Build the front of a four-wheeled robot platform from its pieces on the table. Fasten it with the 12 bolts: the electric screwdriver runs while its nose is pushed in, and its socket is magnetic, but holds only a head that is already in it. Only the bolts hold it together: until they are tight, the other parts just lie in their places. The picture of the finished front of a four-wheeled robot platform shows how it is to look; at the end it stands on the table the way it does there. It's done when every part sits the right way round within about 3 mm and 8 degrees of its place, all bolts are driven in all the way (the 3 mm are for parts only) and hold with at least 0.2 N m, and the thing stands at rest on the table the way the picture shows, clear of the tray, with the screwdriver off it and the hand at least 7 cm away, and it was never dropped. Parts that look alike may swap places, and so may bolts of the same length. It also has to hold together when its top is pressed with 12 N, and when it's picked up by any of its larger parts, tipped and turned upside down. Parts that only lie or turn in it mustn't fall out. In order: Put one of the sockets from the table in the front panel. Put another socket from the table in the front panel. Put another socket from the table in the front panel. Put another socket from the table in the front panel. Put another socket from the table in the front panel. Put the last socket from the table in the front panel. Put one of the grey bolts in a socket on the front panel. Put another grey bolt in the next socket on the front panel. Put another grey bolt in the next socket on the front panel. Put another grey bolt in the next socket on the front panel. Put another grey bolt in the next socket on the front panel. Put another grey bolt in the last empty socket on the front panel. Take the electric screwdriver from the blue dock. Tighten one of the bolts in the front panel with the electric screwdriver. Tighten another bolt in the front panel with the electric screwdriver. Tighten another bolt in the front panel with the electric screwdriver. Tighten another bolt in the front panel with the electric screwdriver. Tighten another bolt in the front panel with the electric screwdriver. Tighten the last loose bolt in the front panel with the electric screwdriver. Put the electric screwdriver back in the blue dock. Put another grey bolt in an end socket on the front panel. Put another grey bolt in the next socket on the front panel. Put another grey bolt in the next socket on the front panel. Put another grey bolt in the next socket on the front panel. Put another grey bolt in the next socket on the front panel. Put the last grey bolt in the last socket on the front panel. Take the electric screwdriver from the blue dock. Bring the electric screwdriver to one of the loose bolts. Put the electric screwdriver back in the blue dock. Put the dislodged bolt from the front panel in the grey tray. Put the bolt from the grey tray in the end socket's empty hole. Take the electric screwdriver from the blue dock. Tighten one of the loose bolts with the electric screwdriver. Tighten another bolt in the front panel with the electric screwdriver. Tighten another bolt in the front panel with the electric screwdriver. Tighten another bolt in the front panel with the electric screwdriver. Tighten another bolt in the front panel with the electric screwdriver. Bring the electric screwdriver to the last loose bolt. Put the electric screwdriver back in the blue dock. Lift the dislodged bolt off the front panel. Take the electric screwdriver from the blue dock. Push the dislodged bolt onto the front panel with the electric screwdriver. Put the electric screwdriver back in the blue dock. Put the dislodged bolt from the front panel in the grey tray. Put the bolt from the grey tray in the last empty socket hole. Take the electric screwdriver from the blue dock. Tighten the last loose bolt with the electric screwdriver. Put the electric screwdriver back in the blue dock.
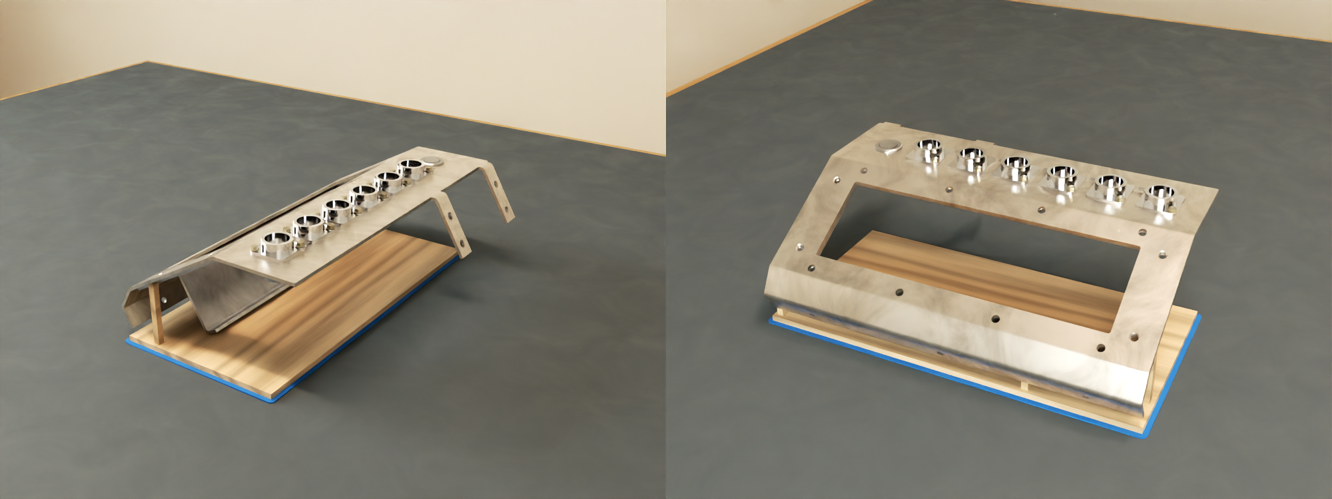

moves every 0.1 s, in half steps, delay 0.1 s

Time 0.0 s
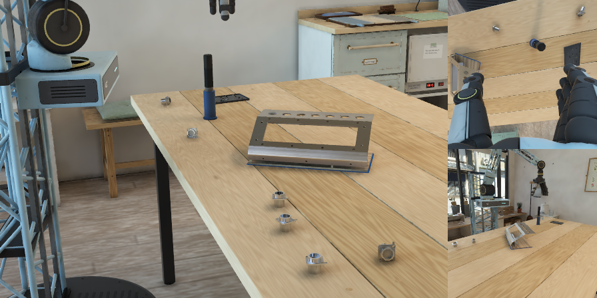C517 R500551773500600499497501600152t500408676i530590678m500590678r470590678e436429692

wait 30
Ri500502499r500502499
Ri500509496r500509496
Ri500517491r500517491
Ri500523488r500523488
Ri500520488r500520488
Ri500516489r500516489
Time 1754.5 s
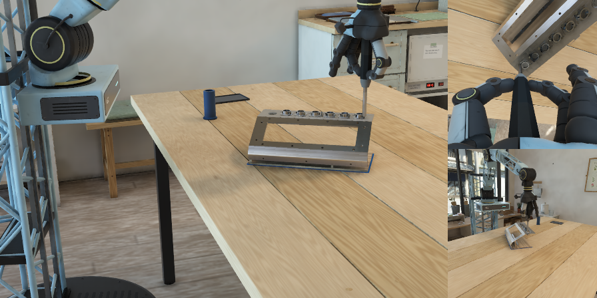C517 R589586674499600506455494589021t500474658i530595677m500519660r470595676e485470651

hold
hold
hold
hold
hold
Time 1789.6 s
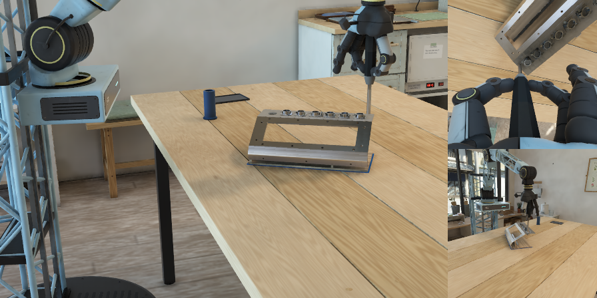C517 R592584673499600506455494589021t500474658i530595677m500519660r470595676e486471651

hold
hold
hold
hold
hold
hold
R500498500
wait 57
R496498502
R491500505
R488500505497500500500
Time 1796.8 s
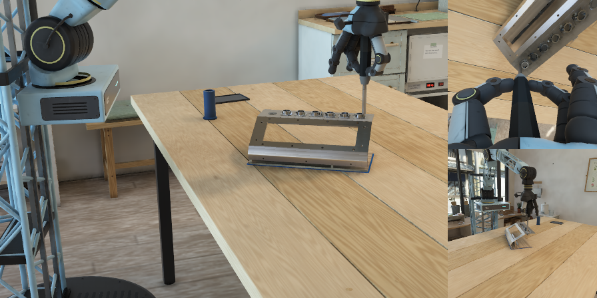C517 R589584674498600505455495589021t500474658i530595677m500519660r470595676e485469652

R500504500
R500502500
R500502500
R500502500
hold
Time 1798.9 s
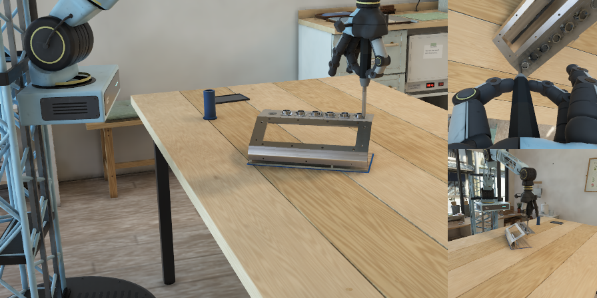C517 R589585674498600505455495589021t500474658i530595677m500519660r470595676e485470652

hold
hold
hold
hold
hold
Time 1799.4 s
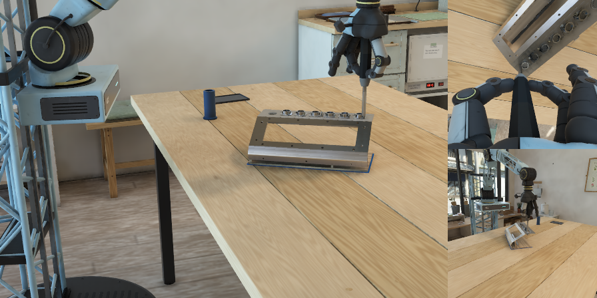C517 R589585674498600505455495589021t500474658i530595677m500519660r470595676e485470652

hold
hold
hold
hold
hold
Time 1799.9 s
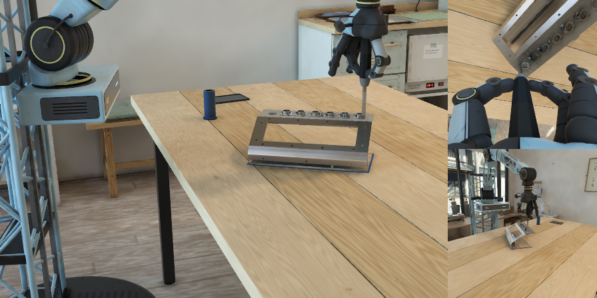C517 R589585674498600505455495589021t500474658i530595677m500519660r470595676e485470652

hold
hold
hold
hold
hold
hold
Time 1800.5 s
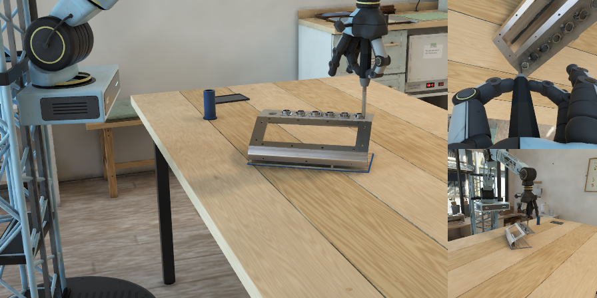C517 R589585674498600505455495589021t500474658i530595677m500519660r470595676e485470652

hold
hold
hold
hold
hold
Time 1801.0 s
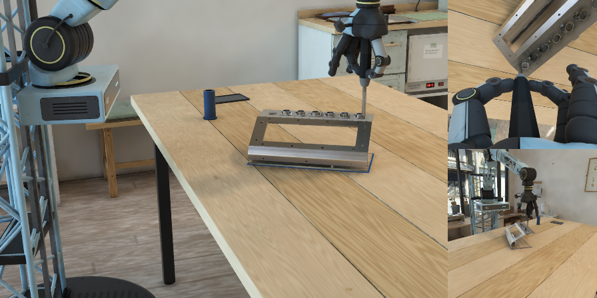C517 R589585674498600505455495589021t500474658i530595677m500519660r470595676e485470652

hold
hold
hold
hold
hold
hold
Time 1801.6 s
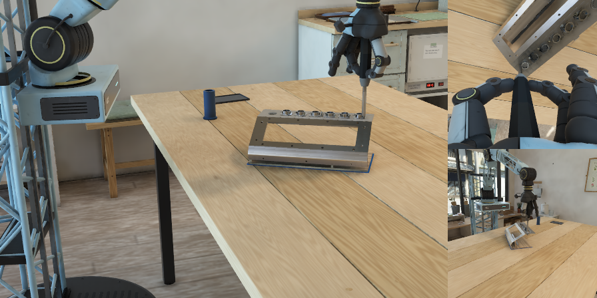C517 R589585674498600505455495589021t500474658i530595677m500519660r470595676e485470652

hold
hold
hold
hold
hold
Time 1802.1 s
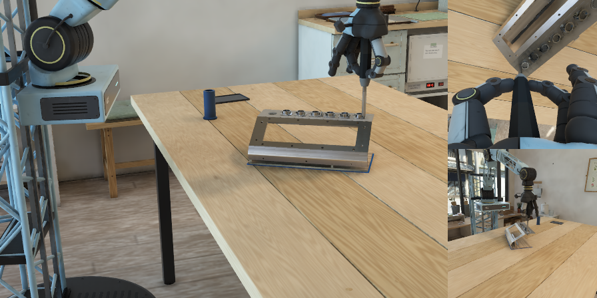C517 R589585674498600505455495589021t500474658i530595677m500519660r470595676e485470652

hold
hold
hold
hold
hold
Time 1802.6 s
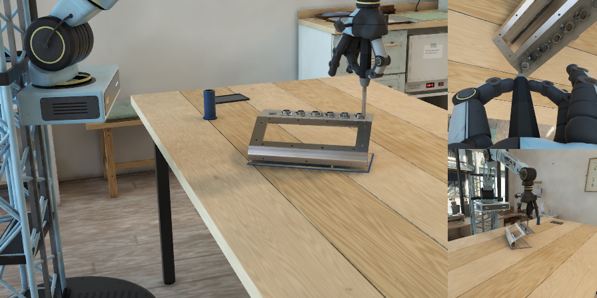C517 R589585674498600505455495589021t500474658i530595677m500519660r470595676e485470652

hold
hold
hold
hold
hold
hold
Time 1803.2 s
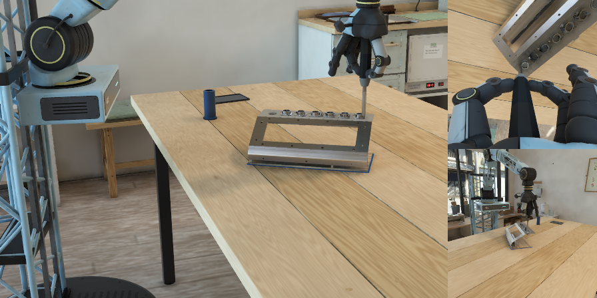C517 R589585674498600505455495589021t500474658i530595677m500519660r470595676e485470652

hold
hold
R500500500
R499496502498500499500
hold
R500496503m500480488
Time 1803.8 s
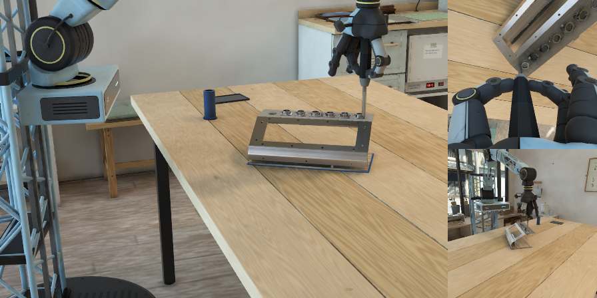C517 R589585674499600504455495589021t500474658i530595677m500519660r470595676e485470652

R503498503
hold
hold
hold
hold
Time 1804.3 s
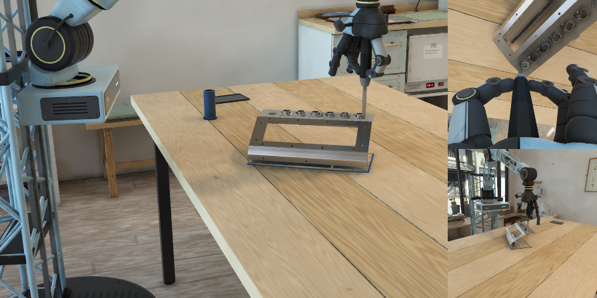C517 R589585675499600504455496589021t500474658i530595677m500519660r470595676e485470652

hold
hold
hold
hold
hold
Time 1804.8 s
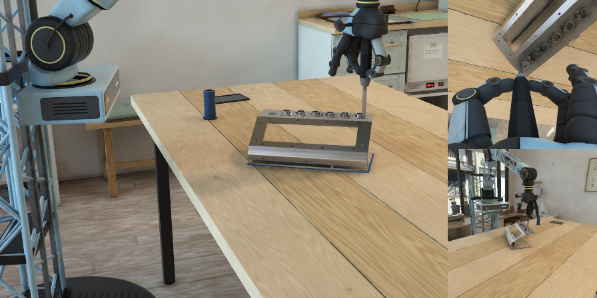C517 R589585675499600504455496589021t500474658i530595677m500519660r470595676e485470652

hold
hold
R501498498
hold
hold
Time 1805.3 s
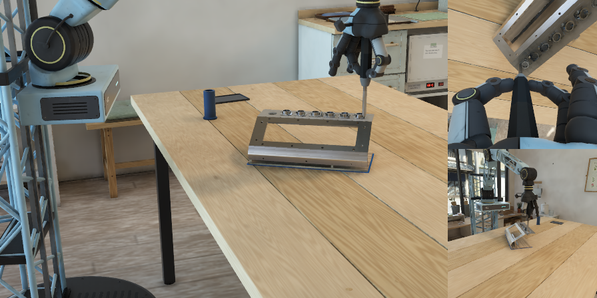C517 R589585675499600504455496589021t500474658i530595677m500519660r470595676e485470652

R500500500m500480489
R500502500t500513494
hold
hold
hold
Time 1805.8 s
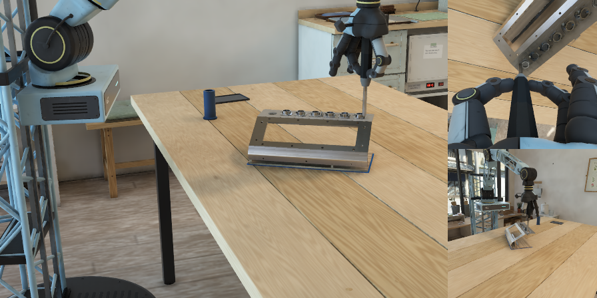C517 R589585675499600504455496589021t500474658i530595677m500519660r470595676e485470652

R500502500
hold
hold
hold
hold
hold
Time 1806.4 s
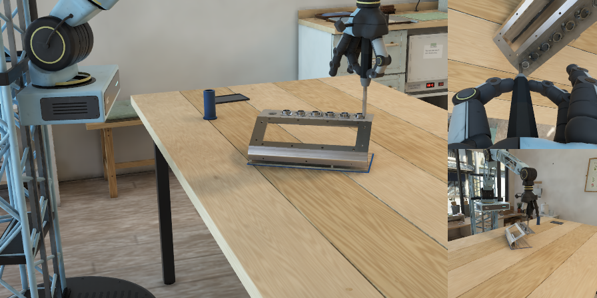C517 R589585675499600504455496589021t500474658i530595677m500519660r470595676e485470652

hold
hold
hold
hold
hold
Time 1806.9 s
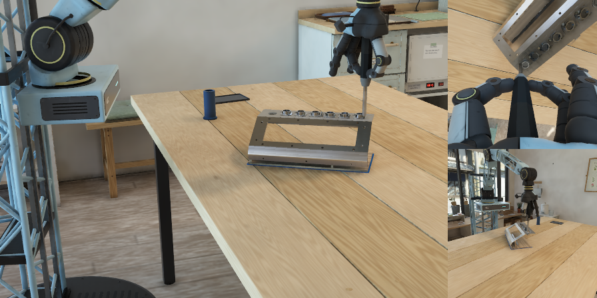C517 R589585675499600504455496589021t500474658i530595677m500519660r470595676e485470652

hold
hold
hold
hold
hold
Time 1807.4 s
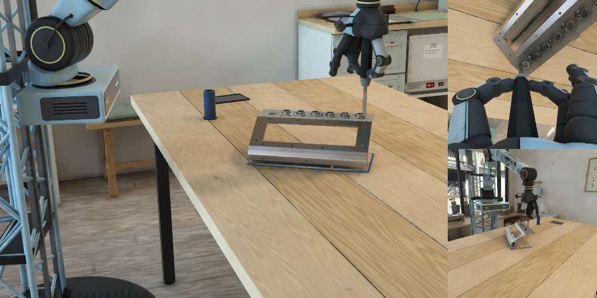C517 R589585675499600504455496589021t500474658i530595677m500519660r470595676e485470652

hold
hold
hold
hold
hold
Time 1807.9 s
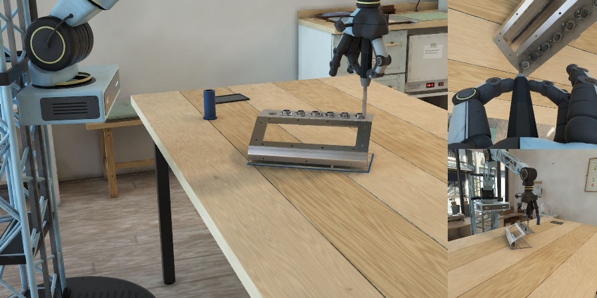C517 R589585675499600504455496589021t500474658i530595677m500519660r470595676e485470652

hold
hold
hold
hold
hold
hold
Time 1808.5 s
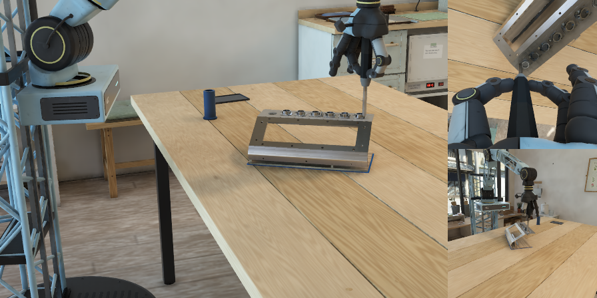C517 R589585675499600504455496589021t500474658i530595677m500519660r470595676e485470652

hold
hold
hold
hold
hold
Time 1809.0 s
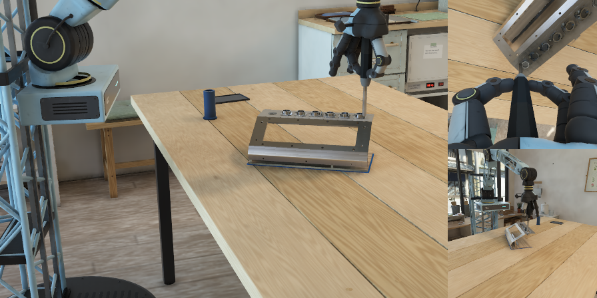C517 R589585675499600504455496589021t500474658i530595677m500519660r470595676e485470652

hold
hold
hold
hold
hold
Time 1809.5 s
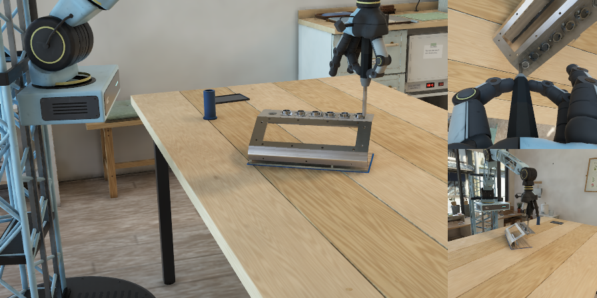C517 R589585675499600504455496589021t500474658i530595677m500519660r470595676e485470652

hold
hold
hold
hold
hold
hold
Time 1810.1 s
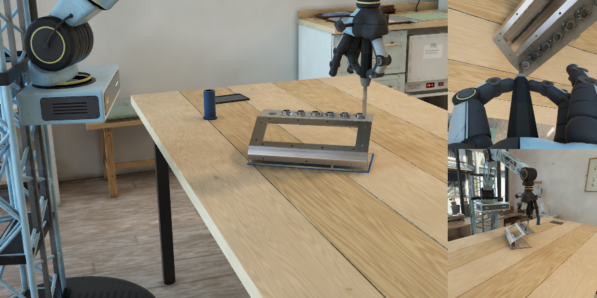C517 R589585675499600504455496589021t500474658i530595677m500519660r470595676e485470652

hold
hold
hold
hold
hold
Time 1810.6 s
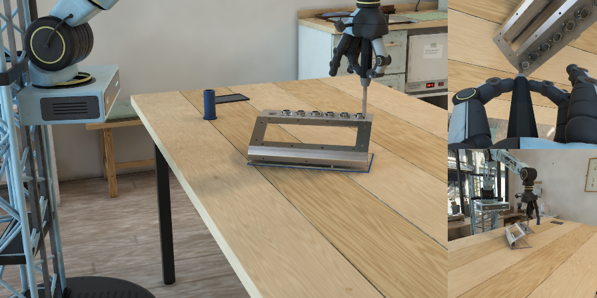C517 R589585675499600504455496589021t500474658i530595677m500519660r470595676e485470652

hold
hold
hold
hold
hold
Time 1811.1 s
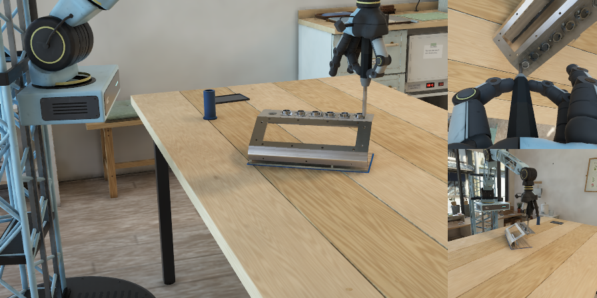C517 R589585675499600504455496589021t500474658i530595677m500519660r470595676e485470652

hold
hold
hold
Rt500513494
hold
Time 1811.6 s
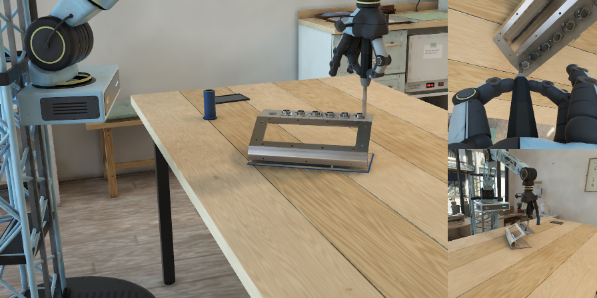C517 R589585675499600504455496589021t500474658i530595677m500519660r470595676e485470652

hold
R499498502500500497500
R497496503
R497496500498500499500
R500496497
